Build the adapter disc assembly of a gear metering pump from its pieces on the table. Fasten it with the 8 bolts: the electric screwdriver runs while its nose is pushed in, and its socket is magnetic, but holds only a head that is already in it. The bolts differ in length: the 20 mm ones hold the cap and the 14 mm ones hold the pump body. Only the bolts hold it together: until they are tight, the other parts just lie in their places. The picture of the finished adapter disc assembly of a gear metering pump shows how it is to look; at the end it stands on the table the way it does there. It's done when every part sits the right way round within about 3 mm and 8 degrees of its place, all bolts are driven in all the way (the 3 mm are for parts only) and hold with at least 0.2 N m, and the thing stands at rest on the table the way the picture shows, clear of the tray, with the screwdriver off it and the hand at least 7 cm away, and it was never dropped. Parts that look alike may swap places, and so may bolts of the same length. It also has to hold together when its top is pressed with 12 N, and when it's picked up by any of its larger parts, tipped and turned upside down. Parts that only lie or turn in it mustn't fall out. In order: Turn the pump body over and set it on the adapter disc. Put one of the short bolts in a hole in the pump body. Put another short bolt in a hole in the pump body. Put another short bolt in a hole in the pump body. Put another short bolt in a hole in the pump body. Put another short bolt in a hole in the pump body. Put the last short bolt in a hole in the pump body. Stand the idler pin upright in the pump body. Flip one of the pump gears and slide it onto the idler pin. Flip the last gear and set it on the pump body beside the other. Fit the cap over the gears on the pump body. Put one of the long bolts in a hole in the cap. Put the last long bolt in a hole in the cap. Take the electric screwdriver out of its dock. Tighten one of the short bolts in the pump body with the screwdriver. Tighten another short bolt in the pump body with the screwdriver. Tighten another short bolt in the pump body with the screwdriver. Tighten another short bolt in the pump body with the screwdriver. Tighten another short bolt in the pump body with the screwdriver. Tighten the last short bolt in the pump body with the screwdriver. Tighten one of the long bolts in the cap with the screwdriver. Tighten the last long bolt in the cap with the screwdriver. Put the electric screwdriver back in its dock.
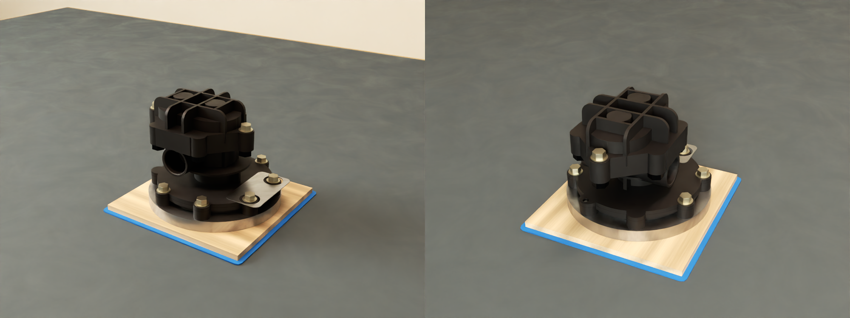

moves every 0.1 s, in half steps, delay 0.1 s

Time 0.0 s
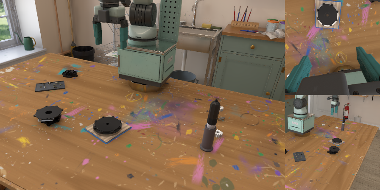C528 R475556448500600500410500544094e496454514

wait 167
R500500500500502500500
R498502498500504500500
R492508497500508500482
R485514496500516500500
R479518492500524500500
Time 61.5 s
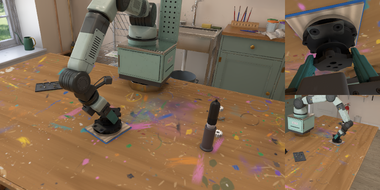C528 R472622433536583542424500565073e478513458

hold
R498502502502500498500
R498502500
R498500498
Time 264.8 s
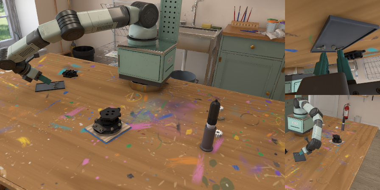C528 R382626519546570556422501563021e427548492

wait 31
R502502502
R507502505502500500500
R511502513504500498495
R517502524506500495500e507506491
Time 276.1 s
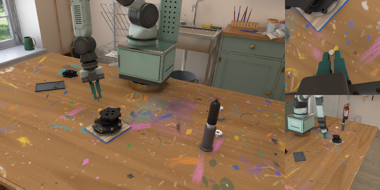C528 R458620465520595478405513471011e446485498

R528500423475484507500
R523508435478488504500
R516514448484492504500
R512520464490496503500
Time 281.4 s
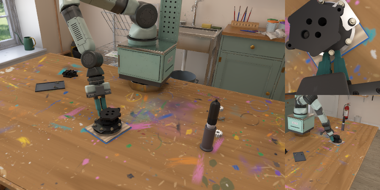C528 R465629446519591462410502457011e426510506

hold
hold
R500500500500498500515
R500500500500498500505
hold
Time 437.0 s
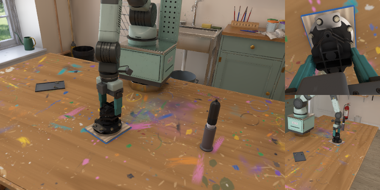C528 R475616436500600500424500565073e482485472

hold
R498502500500502500500
R498502502500506500500
R500502502
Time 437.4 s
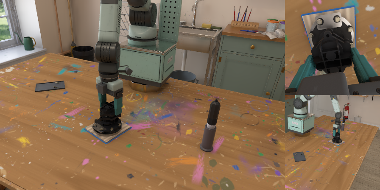C528 R475616436500600500423500564073e482485472

R500502502500498500500
R500504502500494500500
R502504502500494500500
R502502504500500500500
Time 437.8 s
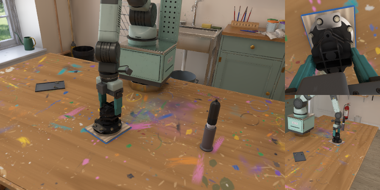C528 R475616436501600500423501563073e482485472

R502502502500506500500
R504504500500506500500
R504504500500500500500
R504504500500494500500
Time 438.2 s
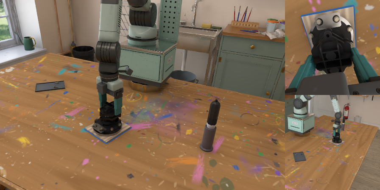C528 R475616436500600500424500565073e482484472

R504502500500494500500
R504502498
R502504498500504498500
R500504498500508498500
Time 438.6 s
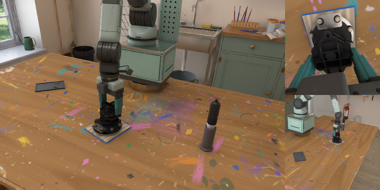C528 R475616436499600500422500563073e483484472

R500502498
R500502498498496500500
R498502498498492500500
R498502500
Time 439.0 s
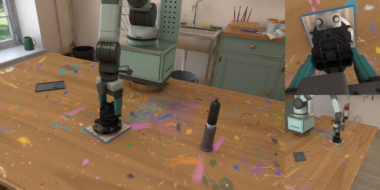C528 R475616436500600500423500564073e482485472

R498502502500504500500
R498504502500508500500
R498502504
R500502504500498500500
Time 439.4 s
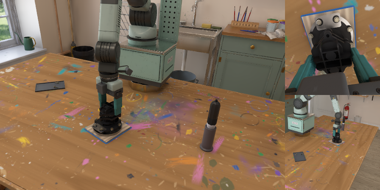C528 R474616436500600500424500565073e482485472

R502504504500492500500
hold
R502504504502500500500
R504502504502506500500
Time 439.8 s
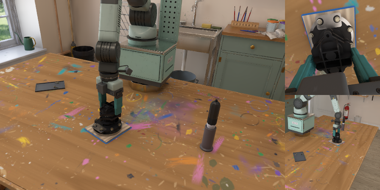C528 R474616436500600499422501563073e482484472

R504504504500506500500
R506504501500500500500
R506504501502494500500
R504504500500494500500
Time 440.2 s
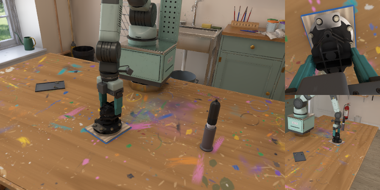C528 R475616436500600499424500565073e483484472

R504504498500498498500
R506504497500504498500
R504502498500508498500
R504502498500502498500
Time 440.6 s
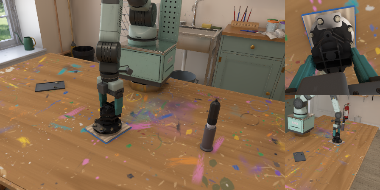C528 R475616436500600500423500564073e483484472

R502504496500496498500
R502504498
R502502498498498500500
R502502498498498500500
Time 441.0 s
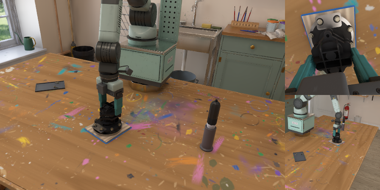C528 R475616436500600501423500564073e482485472

R500502500
hold
R500502500500498500500
hold
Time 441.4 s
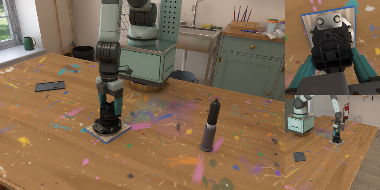C528 R475616436500600500422500563073e482485472

hold
hold
R500504498500498500500
R498504500500496500500
R498502500
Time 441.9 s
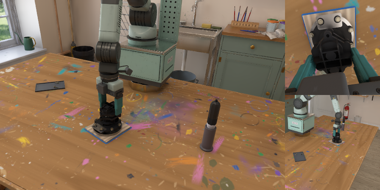C528 R475616436500600500421500561073e482485472

R496502498498504500500
R496502500498508500500
R496502502500504500500
R496502502500496500500
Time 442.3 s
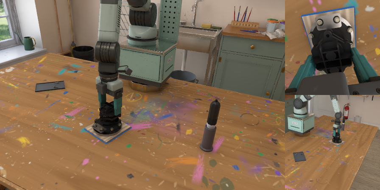C528 R474616436500600500423501564073e482485472

R496504502500492500500
R496502504
R499502506500502502500
R497504506500506502500
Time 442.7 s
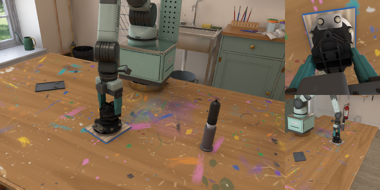C528 R474616436501600499421501561073e481485473

R499504506
R499504506502500502500
R499502506502494502500
R501504506
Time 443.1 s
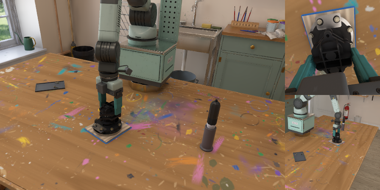C528 R474616436500600499422501563073e482484473

hold
R499504506502504500500
R498504504502506500500
R500504504502502500500
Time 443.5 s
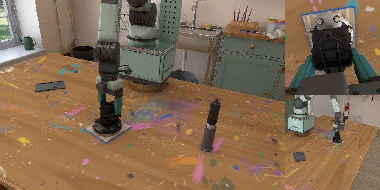C528 R474616436500600499422501563073e482484473

R502504504502496500500
R500504504502492500500
R500504504502496500500
R500502504500504500500
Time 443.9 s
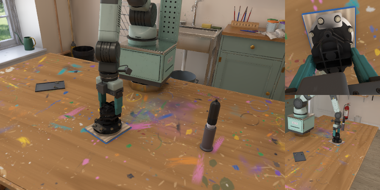C528 R474616436501600499420501561073e481484473

R498504504500508502500
R498504502
R500504502502496500500
R500504504502492500500
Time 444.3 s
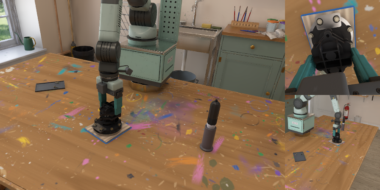C528 R474616436500600499423500563073e482484472

R498502504
R498502504500500500500
hold
hold
